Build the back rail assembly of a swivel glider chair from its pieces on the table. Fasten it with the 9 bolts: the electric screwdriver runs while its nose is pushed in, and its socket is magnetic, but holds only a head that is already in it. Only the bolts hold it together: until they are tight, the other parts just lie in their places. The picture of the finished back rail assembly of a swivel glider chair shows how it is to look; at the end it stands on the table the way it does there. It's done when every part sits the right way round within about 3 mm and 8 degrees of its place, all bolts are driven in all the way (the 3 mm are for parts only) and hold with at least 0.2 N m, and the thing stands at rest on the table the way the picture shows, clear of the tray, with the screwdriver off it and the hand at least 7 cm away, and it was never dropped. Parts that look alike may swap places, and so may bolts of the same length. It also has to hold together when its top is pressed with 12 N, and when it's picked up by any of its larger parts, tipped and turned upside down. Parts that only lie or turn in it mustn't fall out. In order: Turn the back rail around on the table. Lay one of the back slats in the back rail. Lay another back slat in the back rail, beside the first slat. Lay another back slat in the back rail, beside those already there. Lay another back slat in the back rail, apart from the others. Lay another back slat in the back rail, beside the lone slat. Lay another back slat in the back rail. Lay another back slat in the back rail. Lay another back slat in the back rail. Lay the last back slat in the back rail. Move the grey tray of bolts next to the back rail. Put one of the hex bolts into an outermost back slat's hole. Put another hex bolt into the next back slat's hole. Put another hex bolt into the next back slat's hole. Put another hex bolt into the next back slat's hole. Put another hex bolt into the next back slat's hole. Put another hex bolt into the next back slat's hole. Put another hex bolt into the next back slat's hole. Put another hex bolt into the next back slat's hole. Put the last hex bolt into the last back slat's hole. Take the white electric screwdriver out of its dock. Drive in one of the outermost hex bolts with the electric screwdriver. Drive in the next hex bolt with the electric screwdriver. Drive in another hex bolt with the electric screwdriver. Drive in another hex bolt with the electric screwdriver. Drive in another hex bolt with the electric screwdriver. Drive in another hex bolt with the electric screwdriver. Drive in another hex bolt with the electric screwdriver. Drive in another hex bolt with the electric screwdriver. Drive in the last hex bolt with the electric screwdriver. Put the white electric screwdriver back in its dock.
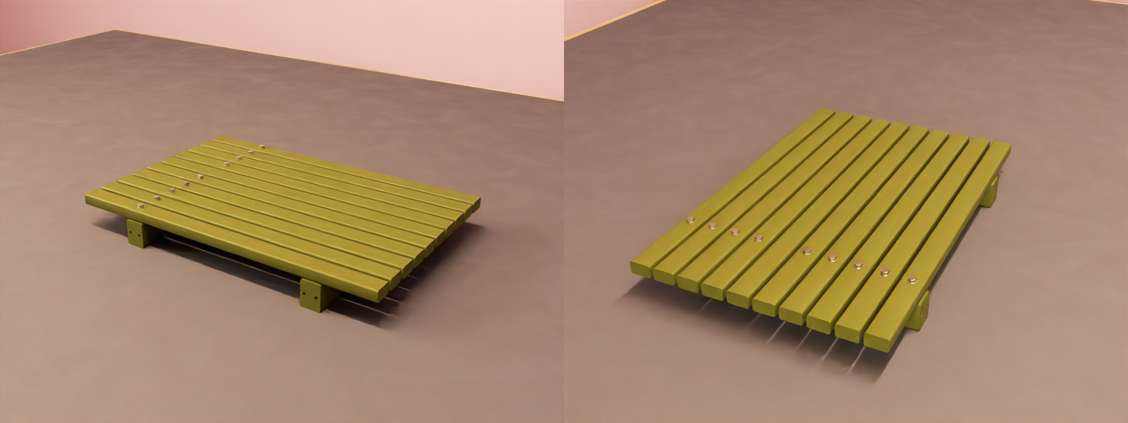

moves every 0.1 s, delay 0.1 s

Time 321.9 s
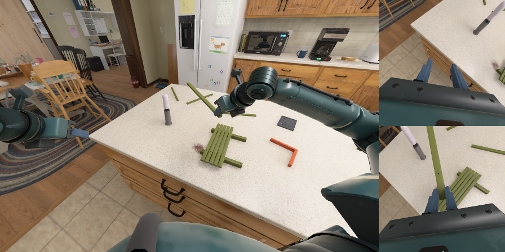C539 R539569355480577560594498533016e615547291 L416569327494577563600504505045e367530237 E488539

hold
hold
hold
hold
hold
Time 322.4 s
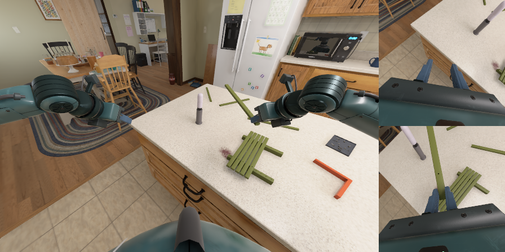C539 R564569345493577563599498514016e626547266 L438569342506577563599504485045e372530263 E500539

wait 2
B500501497
B501503488
B503506475
R500500500 B504510462
B505513451
B506515442
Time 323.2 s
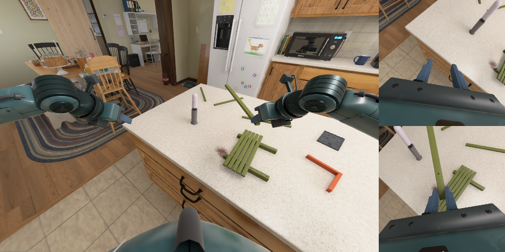C539 R564569345493577563599498514016e626547266 L438569342506577563599504485045e372530263 E500539

B507516434
B508517428
B508518425
B508519423
B508519423
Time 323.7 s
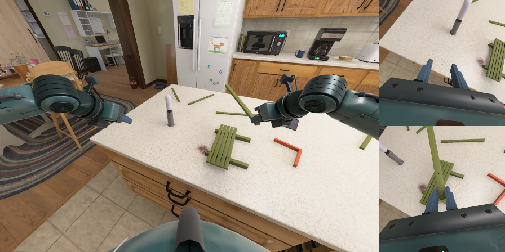C539 R564569345493577563599498514016e626547266 L438569342506578563599504485045e372530263 E500539

B508519425
B508518430
B507516437
B506513446
B505511455
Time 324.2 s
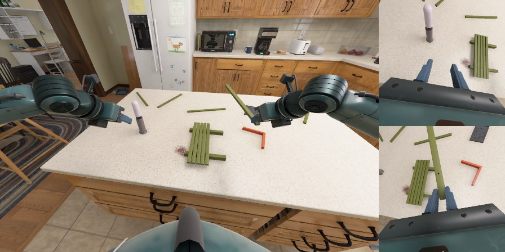C539 R564569345493577563599498514016e626547266 L438569342506578563599504485045e372530263 E500539

B503508467
B502505479
hold
hold
hold
